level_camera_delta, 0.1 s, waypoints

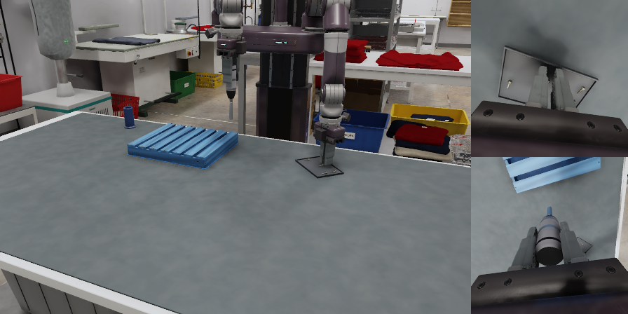R -15 249 1262, -1 100 0, 47 0 88, 33. L 300 512 1213, 0 100 0, 50 0 -87, 12. Base. Camera 532, 0 38 92, 100 0 0

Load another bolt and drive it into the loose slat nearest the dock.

R499500500500500499467 L498494498500501500500 B500500500
